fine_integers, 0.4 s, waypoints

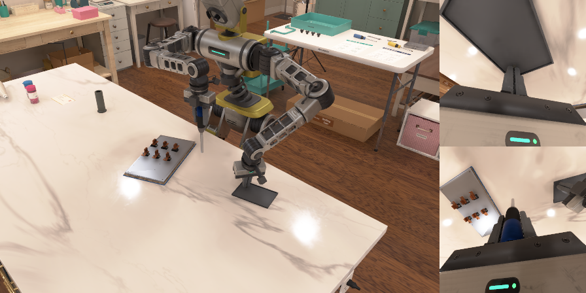R 367 141 990, -3 0 -100, -17 98 0, 31. L 337 345 777, -17 -25 -95, 82 -58 0, 2. Base. Camera 1246 1035 1683, -62 -56 -54, -67 74 0
36737,14112,99049,2735,-31036,37,3097,33661,34485,77749,26356,13651,-4076,173,0,0,0

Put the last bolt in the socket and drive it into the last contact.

36750,14121,99121,2732,-31035,36,0,33839,33093,79871,26669,10869,-3820,34,5,-6,-3
